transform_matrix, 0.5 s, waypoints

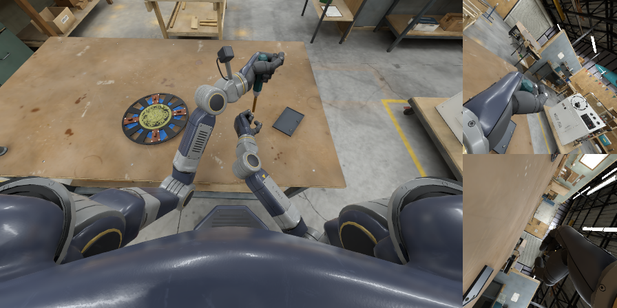R 490 -92 865, 73 -65 -22, 67 74 0, 6, tips 17 32 106, 18 62 107, 6 43 74, -10 40 66, -21 39 60. L 510 -153 1069, 1 -100 -3, -100 -1 -5, 0, tips 34 -66 101, 21 -41 65, 5 -39 66, -9 -34 62, -22 -33 58. Base. Head 0 64. Camera 96 0 1350, 44 0 -90, 0 -100 0
right matrix: -0.162 0.668 0.726 0.490 0.144 0.744 -0.652 -0.092 -0.976 -0.001 -0.216 0.865; gripper: 0.006; thumb: 0.017 0.032 0.106; index: 0.018 0.062 0.107; middle: 0.006 0.043 0.074; ring: -0.010 0.040 0.066; little: -0.021 0.039 0.060
left matrix: -0.047 -0.999 0.011 0.510 -0.035 -0.009 -0.999 -0.153 0.998 -0.048 -0.035 1.069; gripper: 0.000; thumb: 0.034 -0.066 0.101; index: 0.021 -0.041 0.065; middle: 0.005 -0.039 0.066; ring: -0.009 -0.034 0.062; little: -0.022 -0.033 0.058
base: 0.000 0.000 0.000
head: 0.001 1.111

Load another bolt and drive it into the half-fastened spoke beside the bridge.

right matrix: -0.371 0.747 0.551 0.490 0.480 0.663 -0.575 -0.144 -0.795 0.051 -0.604 0.858; gripper: 0.000; thumb: 0.020 0.048 0.099; index: 0.021 0.048 0.101; middle: 0.006 0.043 0.069; ring: -0.010 0.040 0.061; little: -0.020 0.040 0.055
left matrix: -0.040 -0.989 0.142 0.551 -0.046 -0.140 -0.989 -0.075 0.998 -0.046 -0.040 1.067; thumb: 0.034 -0.067 0.101; index: 0.021 -0.046 0.056; middle: 0.005 -0.045 0.055; ring: -0.010 -0.044 0.055; little: -0.023 -0.042 0.050
head: -0.001 1.110
